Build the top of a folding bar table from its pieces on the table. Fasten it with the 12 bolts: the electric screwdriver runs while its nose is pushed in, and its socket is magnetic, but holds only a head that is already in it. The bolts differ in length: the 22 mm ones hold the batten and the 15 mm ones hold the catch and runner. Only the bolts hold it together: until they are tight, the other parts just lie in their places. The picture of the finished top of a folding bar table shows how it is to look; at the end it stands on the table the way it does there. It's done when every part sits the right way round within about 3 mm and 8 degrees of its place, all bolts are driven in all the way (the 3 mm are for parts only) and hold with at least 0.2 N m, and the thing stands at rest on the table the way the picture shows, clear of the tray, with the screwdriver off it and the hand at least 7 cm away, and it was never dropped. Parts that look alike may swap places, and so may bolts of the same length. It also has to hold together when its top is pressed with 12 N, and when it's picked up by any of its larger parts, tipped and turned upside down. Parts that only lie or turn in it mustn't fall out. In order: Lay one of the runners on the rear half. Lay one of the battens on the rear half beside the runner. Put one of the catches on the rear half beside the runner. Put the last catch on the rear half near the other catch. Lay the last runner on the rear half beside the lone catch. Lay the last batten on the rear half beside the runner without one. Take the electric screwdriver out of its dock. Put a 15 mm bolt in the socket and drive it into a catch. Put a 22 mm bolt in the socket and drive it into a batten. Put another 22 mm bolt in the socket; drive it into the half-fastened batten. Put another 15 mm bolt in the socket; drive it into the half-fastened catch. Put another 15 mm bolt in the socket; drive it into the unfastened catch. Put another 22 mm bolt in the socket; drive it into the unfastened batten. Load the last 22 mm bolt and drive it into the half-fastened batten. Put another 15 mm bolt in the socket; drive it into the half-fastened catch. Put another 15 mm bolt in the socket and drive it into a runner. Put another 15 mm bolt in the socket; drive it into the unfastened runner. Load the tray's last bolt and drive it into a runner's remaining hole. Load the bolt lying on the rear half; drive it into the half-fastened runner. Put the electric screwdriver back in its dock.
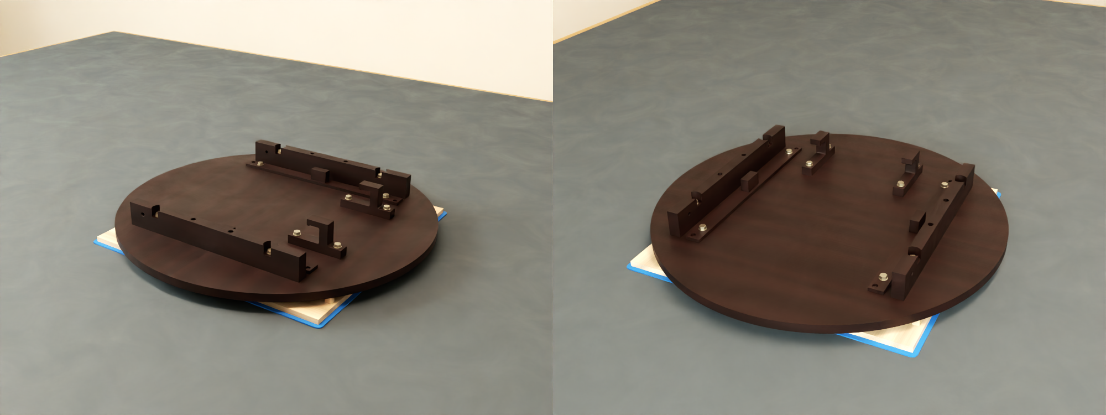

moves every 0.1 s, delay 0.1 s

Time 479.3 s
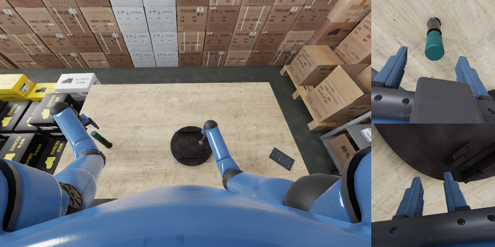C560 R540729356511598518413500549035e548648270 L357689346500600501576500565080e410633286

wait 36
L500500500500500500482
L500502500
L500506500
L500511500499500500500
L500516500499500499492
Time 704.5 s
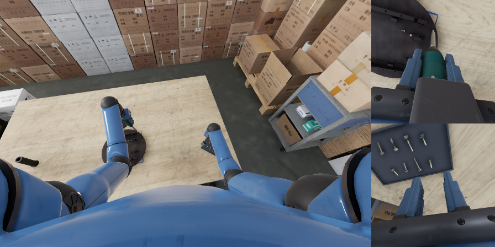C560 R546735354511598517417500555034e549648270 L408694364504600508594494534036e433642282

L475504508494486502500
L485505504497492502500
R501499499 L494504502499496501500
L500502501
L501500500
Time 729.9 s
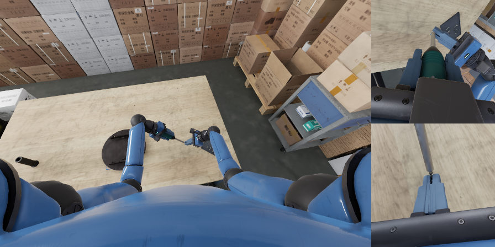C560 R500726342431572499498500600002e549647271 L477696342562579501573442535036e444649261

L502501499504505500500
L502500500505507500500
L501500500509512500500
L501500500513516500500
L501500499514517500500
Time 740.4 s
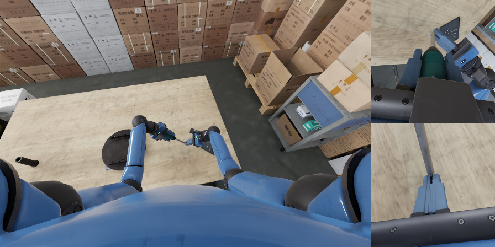C560 R500726342432573499498500600002e549647271 L478698341561579501568446550036e444649261

L500498499503504500500
L501499499504505499500
L501500499505506499500
L502500500509511500500
L502500500513517500500
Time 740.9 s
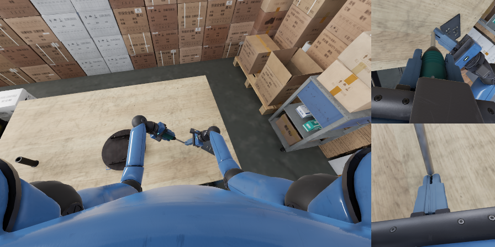C560 R500726342431573499498500600002e549647271 L478697341561579502572443539036e444649261

L502500500515520500500
L502500499515520500500
L501500499516520499500
L501500499516520499500
L502500499515520500500
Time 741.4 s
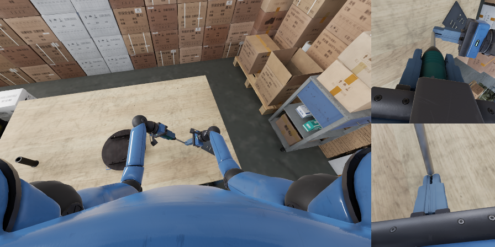C560 R500726342431573499498500600002e549647271 L478697341562579501578439488036e444649261

L502499499515520500500
L502499499516520500500
L501499499516520500500
L501499499515520500500
L501499500515520500500
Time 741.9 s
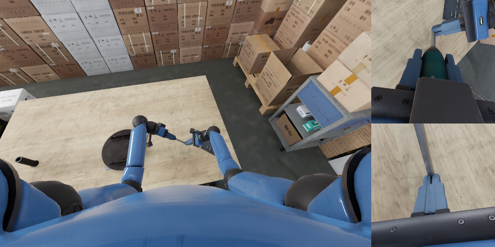C560 R500726342431573499498500600001e549647271 L478697341561579502568449447036e444649260

L501499500515520500500
L501499499514519499500
L501500499509512499500
L502501499
hold
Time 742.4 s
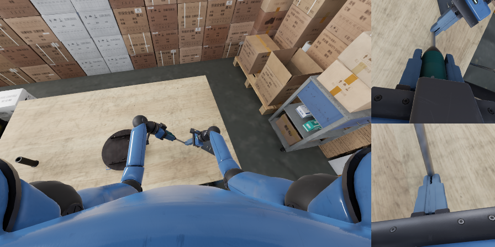C560 R500726342431573499498500600001e550647271 L479697341561579501548464420036e444649261

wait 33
R499499500500500500514
R499499500500500500513 L501499499
L500498500
hold
L500498499
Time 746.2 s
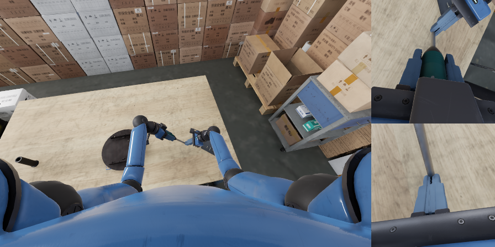C560 R500726342432573499498500600002e549647271 L479697341561579501548465420036e444649261

L499497499
L497495499
L493492500500499501500
L489490501500498501500
R503501499500497498500 L481491503500493503500
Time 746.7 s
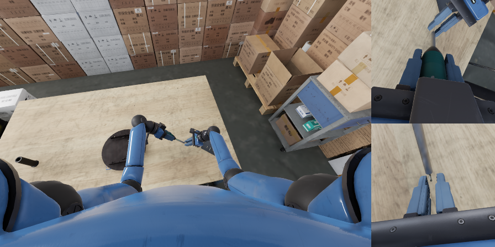C560 R500726342431573499498500600014e549647271 L477695341561579502549464420036e444649260

R508503499500493496520 L472493506499486506500
R518505499502486491500 L463495509498479509500
R528507499504478485500 L456498512497474512500
R537509500507471480500 L453501513495471512500
R544511501509466478500 L453501512494470512500
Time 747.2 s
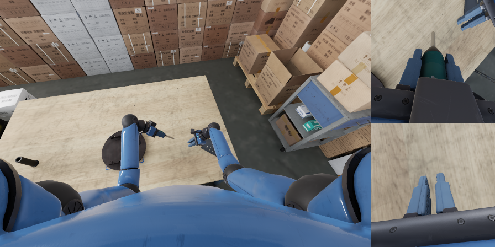C560 R507728341443582488477499597014e549646276 L460693345547587516574470440036e443650257

R546510503512466478500 L452501511492470512500
R544509505514466480500 L451502511491469511500
R541508505515468482500 L452502510490469510500
R537507505516470485500 L454501509489470509500
R529505504513476489500 L455500508489471507500
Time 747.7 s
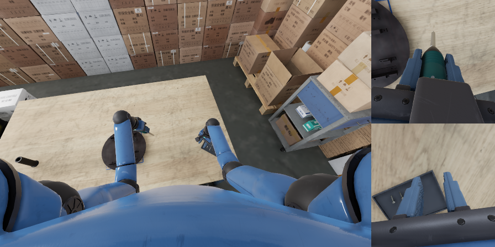C560 R531733343487598488424498565034e549646276 L434694351517597520599484495036e441649262

R520504503509484493500 L455500508488471506500
R511502502506491496500 L460503508489473504500
R504501501 L468506506491479503500
L479507504494486502500
L490507502497493501500
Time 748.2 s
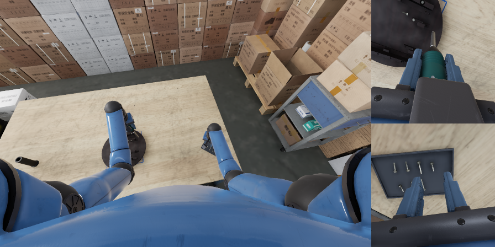C560 R540735345501600501409500542034e550648269 L411697356501600502588498548036e434643279

L497506500
L499504500
L500502500500500500500
hold
hold
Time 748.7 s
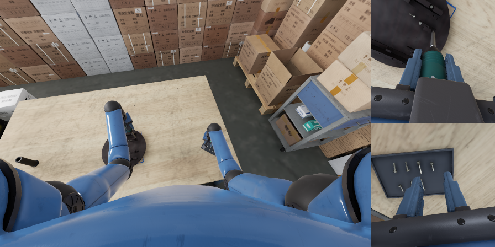C560 R540735345501600502409500543034e550648270 L409700356500600501586499551036e433643280

hold
hold
hold
hold
hold
hold
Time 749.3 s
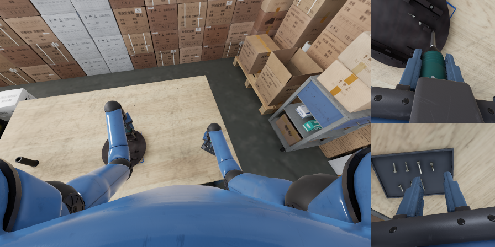C560 R540735345501600502410500543034e550648269 L409700356500600501586499551036e434643280

hold
hold
hold
hold
hold
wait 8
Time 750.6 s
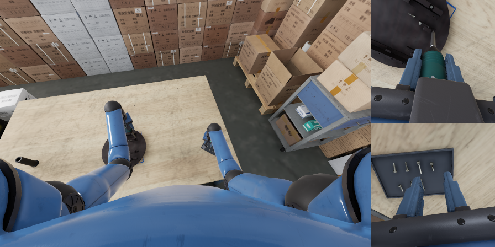C560 R540735345501600502410500543034e550648269 L409700356500600501586499551036e434643280

hold
hold
hold
hold
hold
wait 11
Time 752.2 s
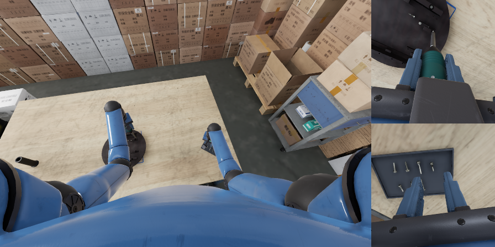C560 R540735345501600502410500543034e550648269 L409700356500600501586499551036e434643280

hold
hold
hold
hold
hold
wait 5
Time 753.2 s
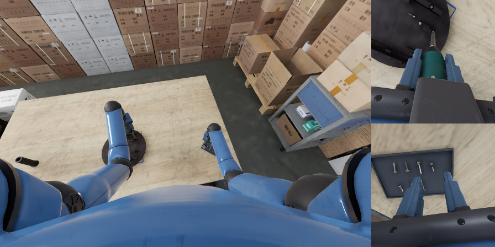C560 R540735345501600502410500543034e550648269 L409700356500600501586499551036e434643280

hold
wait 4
R500500500500500500475
R500501500 L500500498
R500502500 L500502497
R500505499 L500503498
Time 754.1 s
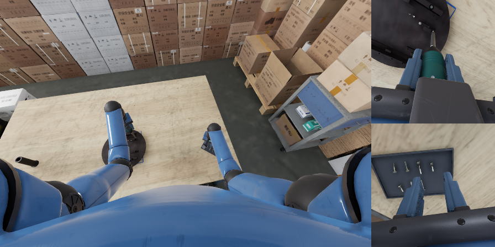C560 R540736345501600501410500543027e550648270 L409701356500600501586499551036e434643280

R500507499 L500503499
R500510499 L500503500
R500511500500499500500 L501503500
R500511499 L501502500
R500509500 L500501500
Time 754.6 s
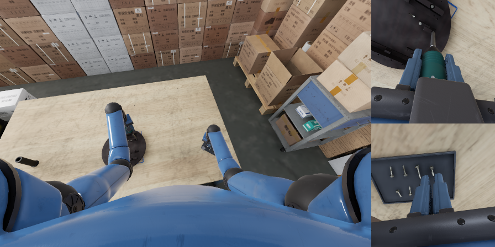C560 R540740345501600501409500542008e549647272 L409703356500600501586499551036e434643280

R500507499 L500500499
R500504499 L500500499
R500502500 L500501499
L500501499
hold
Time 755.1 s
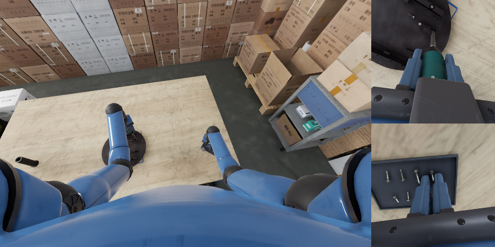C560 R540744345501600501409500542008e549647274 L409704356500600501586499551036e434643280

hold
hold
hold
hold
L500499500499500500500
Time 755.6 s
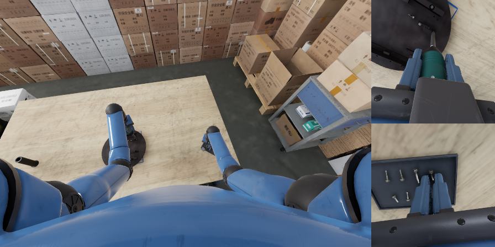C560 R540744345501600501409500542008e549646274 L409705356500600501586499551036e434643279

hold
hold
hold
hold
hold
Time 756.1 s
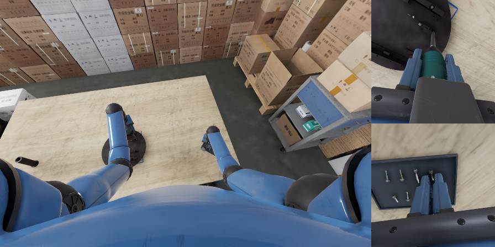C560 R540744345501600501409500542008e549646274 L409705356501600500586499551036e434643280

hold
hold
hold
R501500499 L500499499
R501501499 L500501499
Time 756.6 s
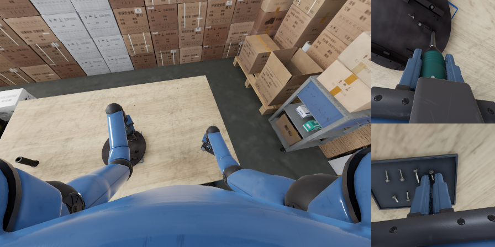C560 R540744345501600501409500542008e549646274 L409705356500600500586499551036e434643280

R500503499 L501503499
R500503500 L501503499
R500502500 L500502500
R500502500 L500503499
R500502500 L501504499
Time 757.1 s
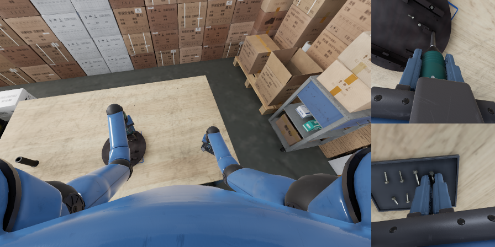C560 R540745345501600501409500542008e549646275 L409706356500600500586499551036e433643280

L501504499
R500501500500500500492 L500504499
L500504499499500500500
L500504499
hold
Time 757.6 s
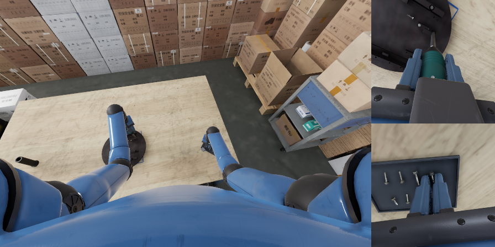C560 R540745345501600501409500542008e549646276 L409707356500600501586499551036e433643281

L500504499
hold
hold
hold
hold
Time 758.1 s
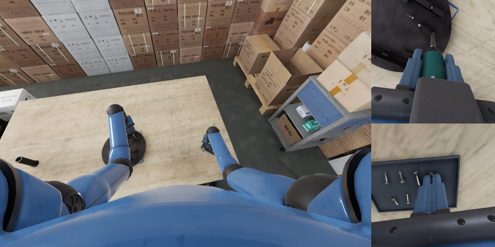C560 R540745345501600501409500542002e549646276 L409707356500600501586500551036e433643281

hold
hold
hold
hold
hold
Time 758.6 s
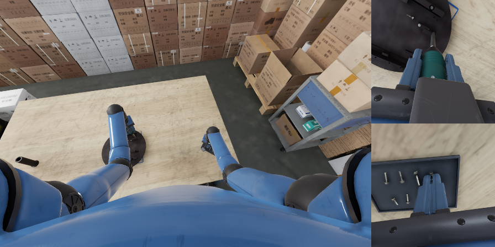C560 R540745345501600501409500542002e549646276 L409707356500600501586500551036e433643281

hold
hold
hold
hold
hold
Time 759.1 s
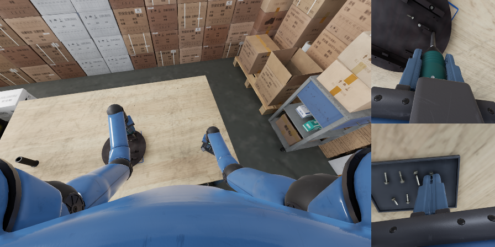C560 R540745345501600501409500542002e549646276 L409707356500600501586500551036e433643281

hold
hold
hold
hold
hold
